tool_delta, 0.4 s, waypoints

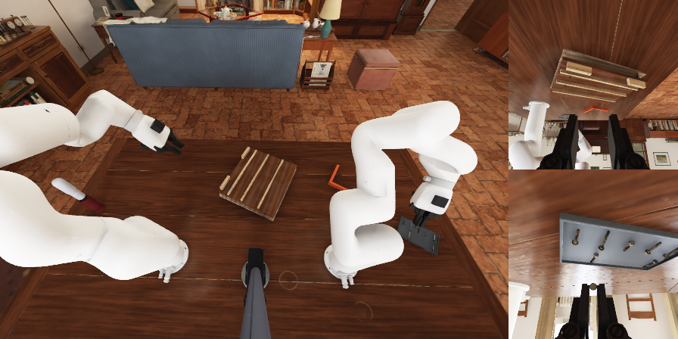R 666 724 275, -25 75 -61, 93 1 -37, 7. L -312 549 510, 64 77 -2, 3 0 100, 30. Camera 799, 0 81 59, 100 0 0

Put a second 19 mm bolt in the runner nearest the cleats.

R551352445481535471501 L500500500
